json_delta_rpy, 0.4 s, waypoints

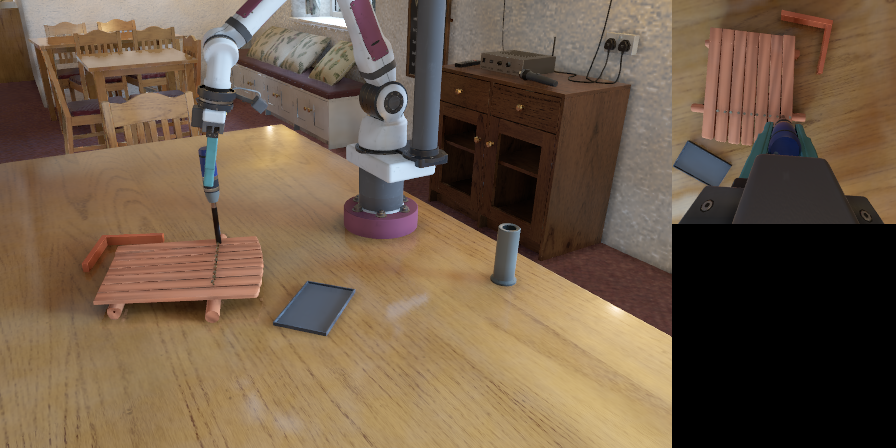R 382 -24 176, 17 -7 -98, -35 -94 1, 30. Camera 664 1038 550, -43 -81 -41, -88 47 -1

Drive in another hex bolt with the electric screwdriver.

{"arm": {"position": {"x": 9.7, "y": 28.8, "z": -5.0}, "rotation": {"roll": -10.3, "pitch": 4.0, "yaw": -0.6}, "grip": 0.26}}
